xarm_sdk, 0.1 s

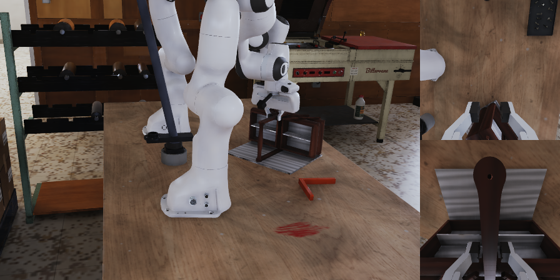R 396 -12 172, 1 0 -100, -60 80 -1, 27. L 441 326 262, -20 34 -92, 98 5 -19, 28. Camera -231 -1581 674, 22 91 -34, 98 -22 3
right.set_servo_cartesian([396.0, -11.6, 171.8, -179.5, 0.6, -142.9])
right.set_gripper_position(290)
left.set_servo_cartesian([440.7, 325.9, 261.9, -168.2, -20.1, 89.0])
left.set_gripper_position(295)

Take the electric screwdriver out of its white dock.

right.set_servo_cartesian([396.1, -11.6, 171.9, -179.5, 0.5, -143.0])
left.set_servo_cartesian([449.7, 372.9, 243.6, -163.4, -32.9, 90.8])
left.set_gripper_position(635)
